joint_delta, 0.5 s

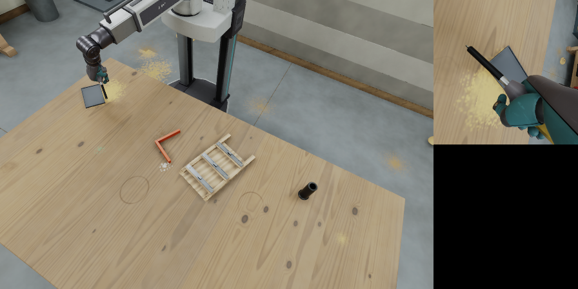R joints 10 81 101 -18 -86 19, 564 -142 94, -64 4 -77, 63 -54 -55, 0, tips 36 64 103, 19 31 74, 5 29 74, -9 26 68, -20 28 67. Torso joints 660. Base. Camera 1118 742 943, -50 -21 -84, -49 87 7

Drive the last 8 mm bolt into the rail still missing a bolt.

R326503446392596489500t498501499i501499493m501500500r501501491l502501485 B500500500
